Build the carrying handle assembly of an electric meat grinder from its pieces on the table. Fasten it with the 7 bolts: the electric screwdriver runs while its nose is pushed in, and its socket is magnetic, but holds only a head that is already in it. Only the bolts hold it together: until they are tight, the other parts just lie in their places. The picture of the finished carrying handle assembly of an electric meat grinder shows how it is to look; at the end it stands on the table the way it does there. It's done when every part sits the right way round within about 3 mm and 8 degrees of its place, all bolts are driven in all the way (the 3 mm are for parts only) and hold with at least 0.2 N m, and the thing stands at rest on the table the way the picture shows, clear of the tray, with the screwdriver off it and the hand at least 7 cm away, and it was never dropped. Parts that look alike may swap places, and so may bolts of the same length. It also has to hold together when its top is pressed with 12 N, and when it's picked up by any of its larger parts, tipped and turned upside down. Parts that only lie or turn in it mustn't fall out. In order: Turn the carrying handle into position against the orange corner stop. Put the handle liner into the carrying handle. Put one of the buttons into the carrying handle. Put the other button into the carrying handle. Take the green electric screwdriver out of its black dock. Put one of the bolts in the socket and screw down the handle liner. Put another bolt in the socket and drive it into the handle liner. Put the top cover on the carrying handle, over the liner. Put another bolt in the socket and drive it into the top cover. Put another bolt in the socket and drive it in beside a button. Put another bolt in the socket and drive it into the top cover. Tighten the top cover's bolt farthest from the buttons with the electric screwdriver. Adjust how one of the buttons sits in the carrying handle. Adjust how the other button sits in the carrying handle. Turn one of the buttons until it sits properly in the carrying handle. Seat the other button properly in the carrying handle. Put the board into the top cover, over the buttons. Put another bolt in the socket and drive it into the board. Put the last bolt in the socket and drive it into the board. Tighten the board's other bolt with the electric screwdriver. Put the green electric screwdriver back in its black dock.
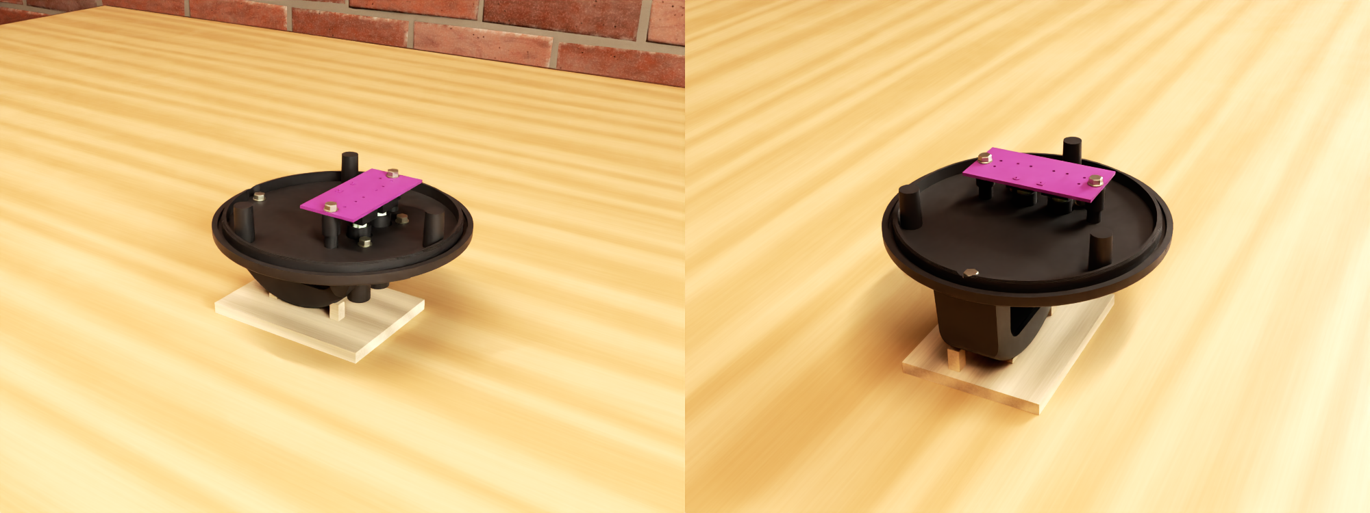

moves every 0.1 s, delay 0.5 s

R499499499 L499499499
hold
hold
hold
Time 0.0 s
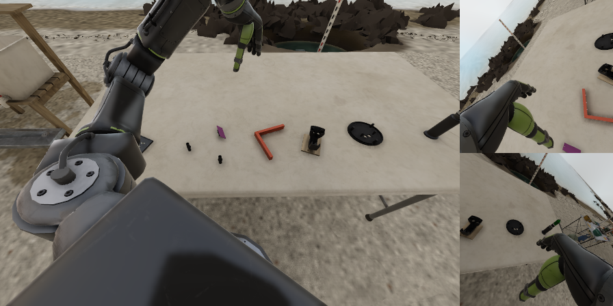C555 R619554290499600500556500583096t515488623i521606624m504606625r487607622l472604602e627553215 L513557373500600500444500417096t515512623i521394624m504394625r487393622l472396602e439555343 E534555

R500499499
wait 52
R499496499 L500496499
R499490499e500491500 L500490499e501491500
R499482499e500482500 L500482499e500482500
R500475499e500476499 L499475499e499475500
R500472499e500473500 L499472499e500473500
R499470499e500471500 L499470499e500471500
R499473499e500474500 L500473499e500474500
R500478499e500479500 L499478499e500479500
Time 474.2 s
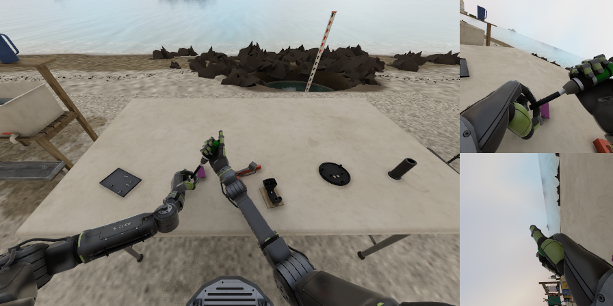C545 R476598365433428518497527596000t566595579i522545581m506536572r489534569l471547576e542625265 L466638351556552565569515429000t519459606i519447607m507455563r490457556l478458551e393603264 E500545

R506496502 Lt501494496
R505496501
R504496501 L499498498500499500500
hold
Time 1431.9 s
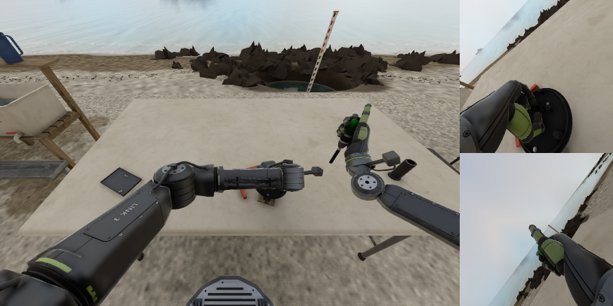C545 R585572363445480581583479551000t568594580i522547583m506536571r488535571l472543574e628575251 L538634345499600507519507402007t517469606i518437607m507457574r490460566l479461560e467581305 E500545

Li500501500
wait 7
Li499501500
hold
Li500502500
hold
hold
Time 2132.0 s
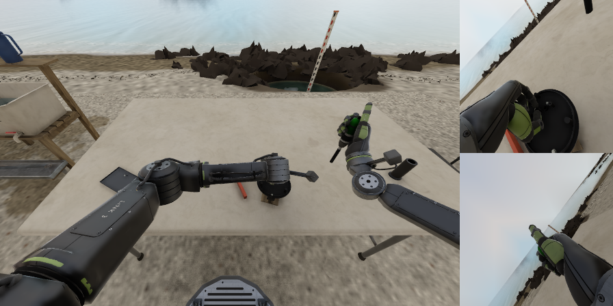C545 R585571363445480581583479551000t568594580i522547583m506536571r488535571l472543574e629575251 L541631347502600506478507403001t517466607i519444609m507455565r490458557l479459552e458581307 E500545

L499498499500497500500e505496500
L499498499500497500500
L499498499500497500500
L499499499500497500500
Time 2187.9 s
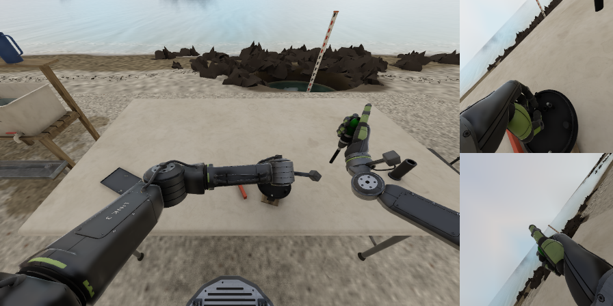C545 R585572363445480581583479551000t568594580i522547583m506536571r488535571l472543574e629575251 L542632347501600506486507401001t518466606i519444609m507455564r490458558l479459552e461582306 E500545

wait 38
L499499498
hold
L499499497
hold
hold
hold
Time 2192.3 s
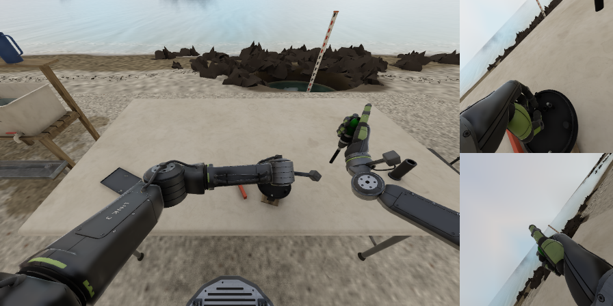C545 R585572363445480581583479551000t568594580i522547583m506536571r488535571l472543574e629575251 L542632347501600506486507401001t518466606i519444609m507455564r490458558l479459552e461582306 E500545

hold
hold
L499498499
hold
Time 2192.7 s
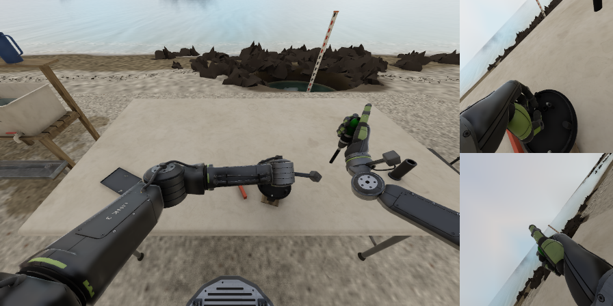C545 R585572363445480581583479551000t568594580i522547583m506536571r488535571l472543574e629575251 L542632346501600506486506401001t518466606i519444608m507455564r490458558l479459552e461582306 E500545

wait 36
L499499500
hold
hold
hold
L499498500
hold
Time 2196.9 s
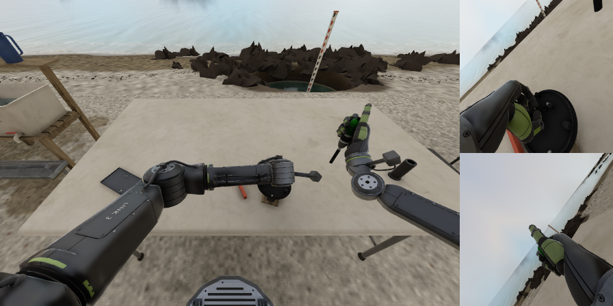C545 R585572363445480581583479551000t568594580i522547583m506536571r488535571l472543574e629575251 L542632346501600506486507401001t518466606i519444608m507455564r490458558l479459552e461582306 E500545

hold
hold
hold
hold
hold
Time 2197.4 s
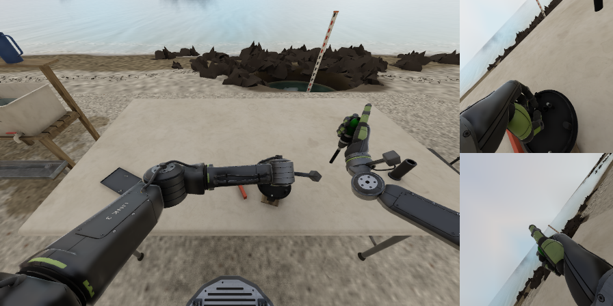C545 R585572363445480581583479551000t568594580i522547583m506536571r488535571l472543574e629575251 L542632347501600506486506401001t518466606i519444609m507455564r490458558l479459552e461582306 E500545

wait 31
Li501505497
hold
hold
Lt500497499
hold
hold
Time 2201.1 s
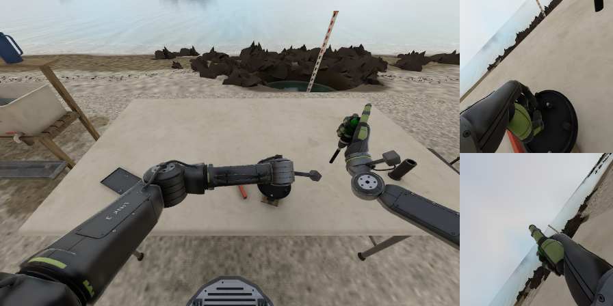C545 R585572363445480581583479551000t568594580i522547583m506536571r488535571l472543574e629575251 L542632347501600506486507401001t518466606i519444609m507455564r490458558l479459552e461582306 E500545

Lt500496498i500504497
hold
hold
hold
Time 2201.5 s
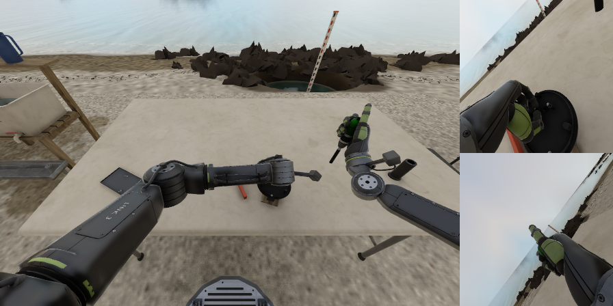C545 R585572363445480581583479551000t568594580i522547583m506536571r488535571l472543574e629575251 L542632347501600506486506401001t518466607i519445608m507455564r490458558l479459552e461582306 E500545

hold
hold
L499499500501501500500
L499499500501502500500
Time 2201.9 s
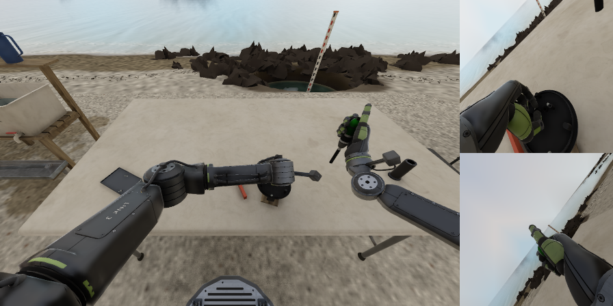C545 R585572363445480581583479551000t568594580i522547583m506536571r488535571l472543574e629575251 L542632347501600506486506401001t517466607i519444608m507455564r490458558l479459552e461582306 E500545

L499499499500503500500
L499498499500503500500
L499498499500503500500
L499498499500503500500
L499499499500503500500
L499499499500503500500
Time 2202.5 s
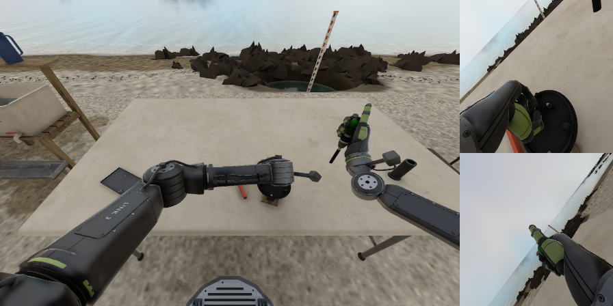C545 R585572363445480581583479551000t568594580i522547583m506536571r488535571l472543574e629575251 L542632347501600507483507402001t517466607i519444608m507455564r490458558l479459552e460582307 E500545

L499498499500503500500
hold
L499498499500501499500
L499499499e501497502
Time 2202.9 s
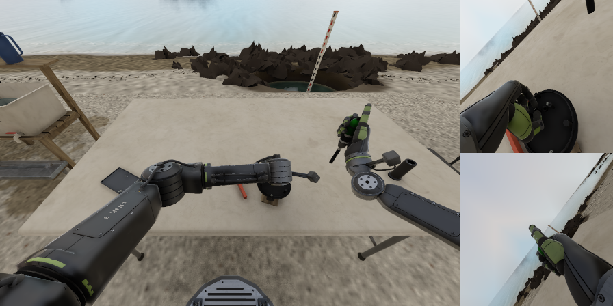C545 R585572363445480581583479551000t568594580i522547583m506536571r488535571l472543574e629575251 L542632347501600507479507403001t517466607i519444608m507455564r490458558l479459552e459582307 E500545

hold
hold
hold
hold
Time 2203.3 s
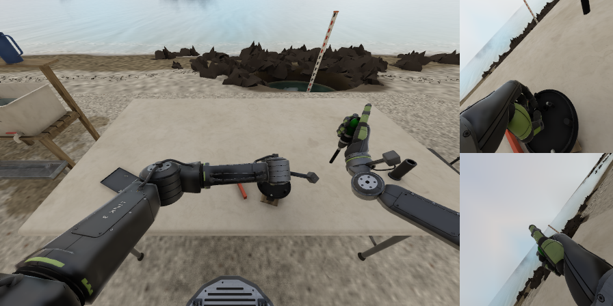C545 R585572363445480581583479551000t568594580i522547583m506536571r488535571l472543574e629575251 L542632347502600506476507403001t517466607i519444608m507455564r490458558l479459552e458582307 E500545

Li501504498
hold
hold
hold
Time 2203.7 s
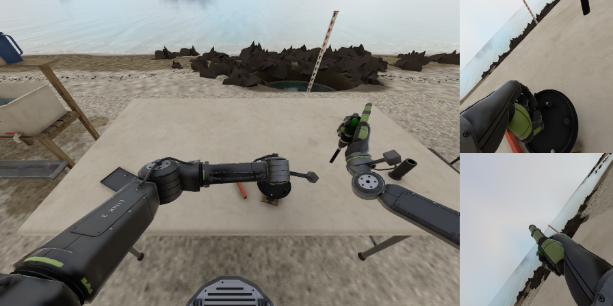C545 R585571363445480581583478551000t568594580i522547583m506536571r488535571l472543574e629575251 L542631347502600506476507403001t517466607i519444608m507455564r490458558l479459552e458580308 E500545

hold
hold
hold
hold
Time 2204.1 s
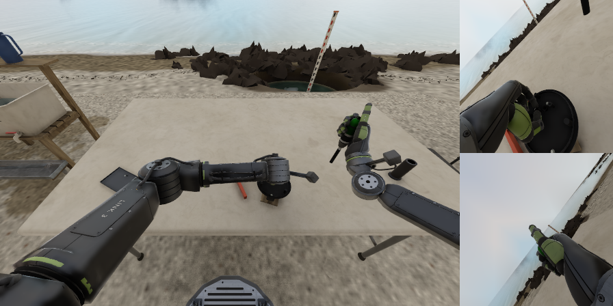C545 R585571363445480581583478551000t568594580i522547583m506536571r488535571l472543574e629575251 L542631347502600506476507403001t517466607i519444608m507455564r490458558l479459552e458581308 E500545

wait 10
Lt501496498
hold
hold
hold
hold
hold
hold
hold
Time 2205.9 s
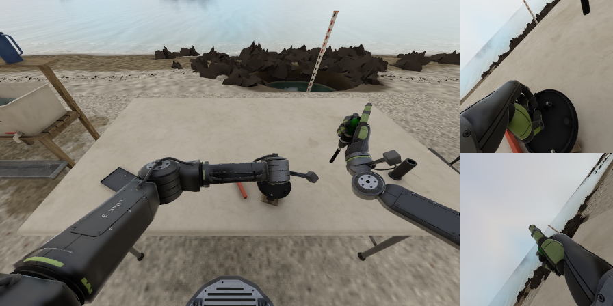C545 R585571363445480581583479551000t568594580i522547583m506536571r488535571l472543574e629575251 L542631347502600506476507403001t518466607i519444608m507455564r490458558l479459552e458581308 E500545

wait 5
Lt500496498
hold
hold
hold
hold
L499499498
hold
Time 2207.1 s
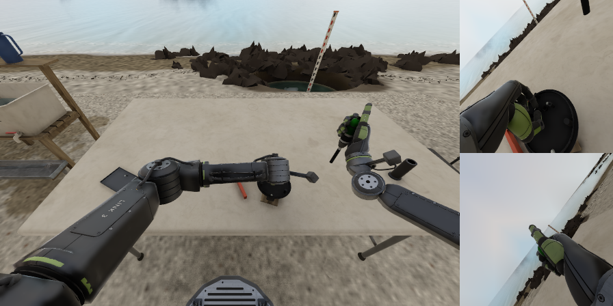C545 R585571363445480581583479551000t568594580i522547583m506536571r488535571l472543574e629575251 L542631347502600506476507403001t518466607i519444608m507455564r490458558l479459552e458581308 E500545

L499499498
hold
hold
L499499498
hold
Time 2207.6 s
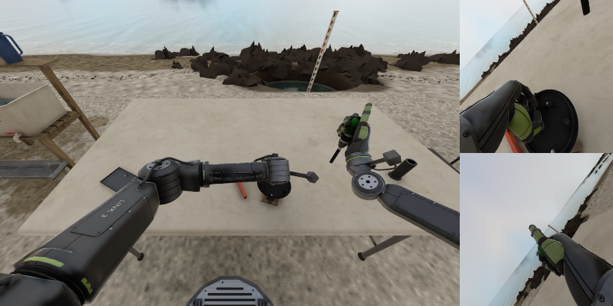C545 R585571363445480581583479551000t568594580i522547583m506536571r488535571l472543574e629575251 L542631347502600506476507403001t518466607i519444608m507455564r490458558l479459552e458581307 E500545

hold
hold
hold
hold
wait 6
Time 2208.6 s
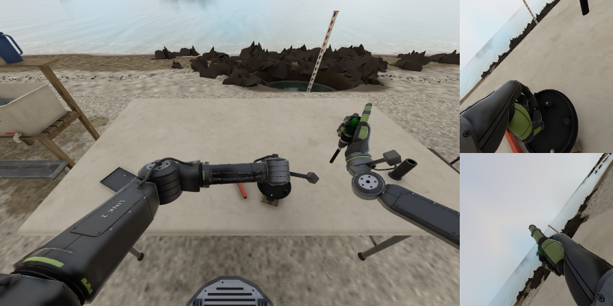C545 R585571363445480581583479551000t568594580i522547583m506536571r488535571l472543574e629575251 L542631346502600506476507403001t518466607i519444608m507455564r490458558l479459552e458581307 E500545

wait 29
L499499500
hold
hold
L499498500
L499498501
hold
hold
hold
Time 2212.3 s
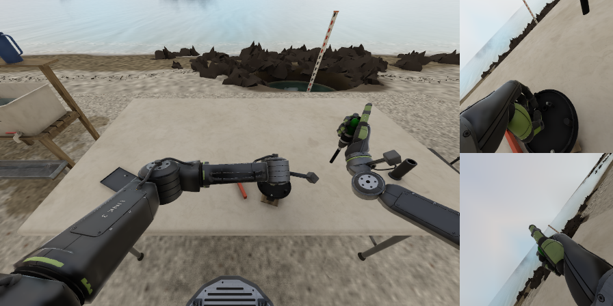C545 R585571363445480581583479551000t568594580i522547583m506536571r488535571l472543574e629575251 L542632346502600506476507403001t518466607i519444608m507455564r490458558l479459552e458581307 E500545

hold
Lt499495497
hold
Lt500496498
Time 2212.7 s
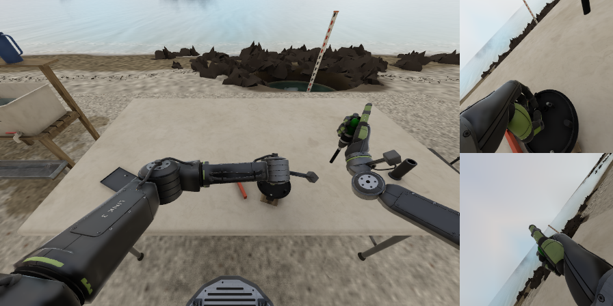C545 R585571363445480581583479551000t568594580i522547583m506536571r488535571l472543574e629575251 L542631347502600506476507403001t518466606i519444608m507455564r490458558l479459552e458581308 E500545

hold
hold
hold
hold
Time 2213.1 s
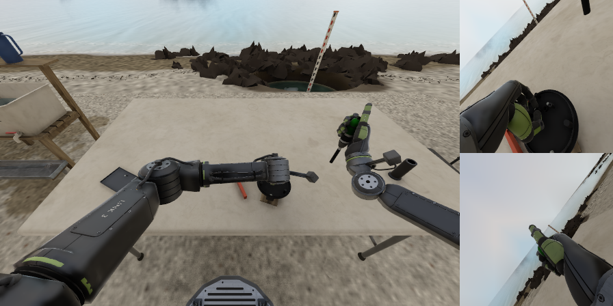C545 R585571363445480581583479551000t568594580i522547583m506536571r488535571l472543574e629575251 L542631347502600506476507403001t517466606i519444609m507455564r490458558l479459552e458581308 E500545

hold
hold
hold
hold
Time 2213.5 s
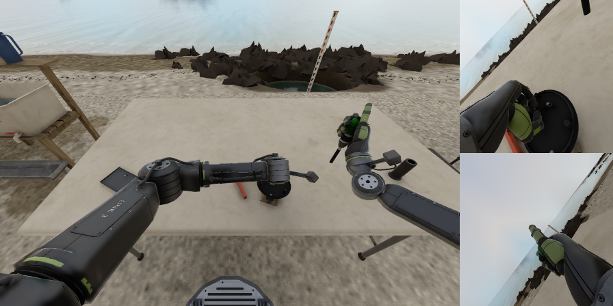C545 R585571363445480581583479551000t568594580i522547583m506536571r488535571l472543574e629575251 L542631347502600506476507403001t517466606i519444609m507455564r490458558l479459552e458581308 E500545

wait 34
L499499499500499500500
L499499499500498500500
L499499499500498500500
L499499499501498500500
L499499499501497500500
L499499499500497500500
L499498499500497500500
L499498499500497500500
L499499499500497500500
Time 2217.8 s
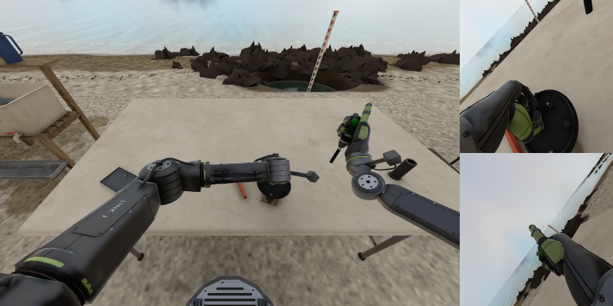C545 R585571363445480581583479551000t568594580i522547583m506536571r488535571l472543574e629575251 L542631347502600506478507403001t517466606i519444609m507455564r490458558l479459552e459581307 E500545

L499499499500498500500
L499499499500498500500
hold
hold
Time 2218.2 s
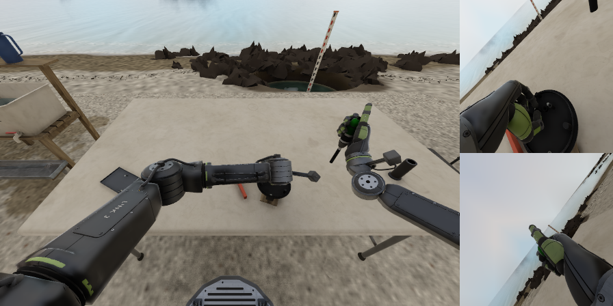C545 R585571363445480581583479551000t568594580i522547583m506536571r488535571l472543574e629575251 L542631347501600507483507402001t517466606i519444609m507455564r490458558l479459552e460581307 E500545

L499498499
hold
hold
hold
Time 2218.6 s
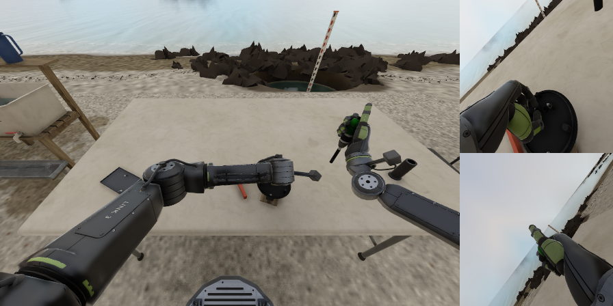C545 R585571363445480581583479551000t568594580i522547583m506536571r488535571l472543574e629575251 L542632347501600507486507401001t517466606i519444609m507455564r490458558l479459552e461581307 E500545

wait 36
L499499498
hold
L498499498
hold
L499499498
hold
hold
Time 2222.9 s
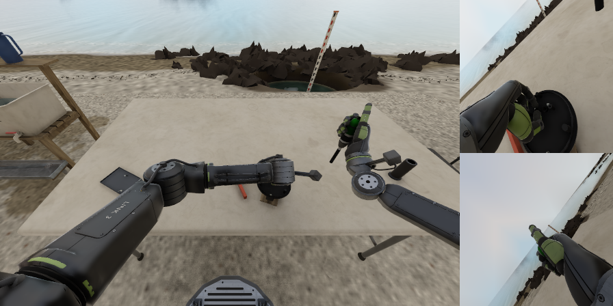C545 R585571363445480581583479551000t568594580i522547583m506536571r488535571l472543574e629575251 L542632347501600507486507401001t517466606i519444608m507455564r490458558l479459552e461581307 E500545

hold
Lt501496498
hold
hold
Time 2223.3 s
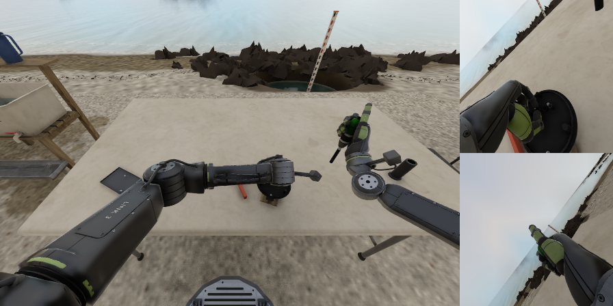C545 R585571363445480581583479551000t568594580i522547583m506536571r488535571l472543574e629575251 L542632347501600507486507401001t517466606i519444608m507455564r490458558l479459552e461581307 E500545

hold
hold
hold
hold
hold
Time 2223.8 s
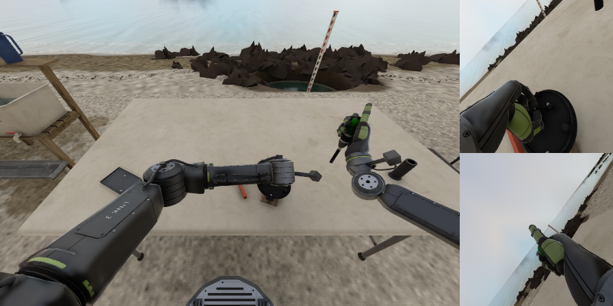C545 R585571363445480581583479551000t568594580i522547583m506536571r488535571l472543574e629575251 L542632346501600507486507401001t518466606i519444608m507455564r490458558l479459552e461581307 E500545

hold
Lt500496498
hold
hold
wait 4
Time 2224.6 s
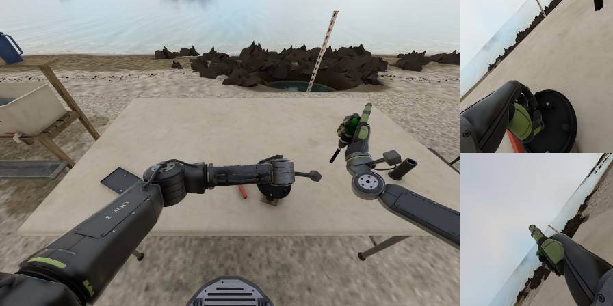C545 R585571363445480581583479551000t568594580i522547583m506536571r488535571l472543574e629575251 L542632346501600507486507401001t518466606i519444608m507455564r490458558l479459552e461581307 E500545

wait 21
L499498500
hold
L500498500
hold
hold
L499498500
hold
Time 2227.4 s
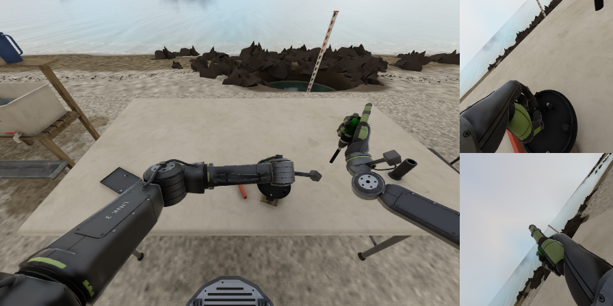C545 R585571363445480581583479551000t568594580i522547583m506536571r488535571l472543574e629575251 L542632347501600506486507401001t518466606i519444608m507455564r490458558l479459552e461581307 E500545

hold
L499499499
hold
hold
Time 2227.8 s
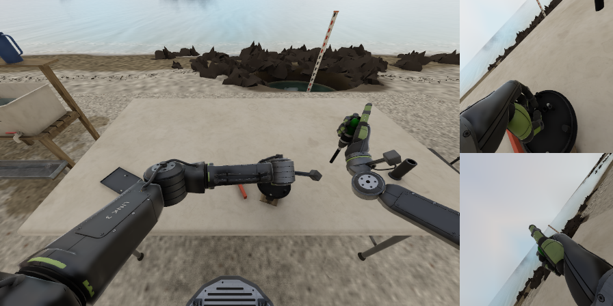C545 R585571363445480581583479551000t568594580i522547583m506536571r488535571l472543574e629575251 L542631347501600507486507401001t518466606i519444608m507455564r490458558l479459552e461581307 E500545

hold
hold
hold
hold
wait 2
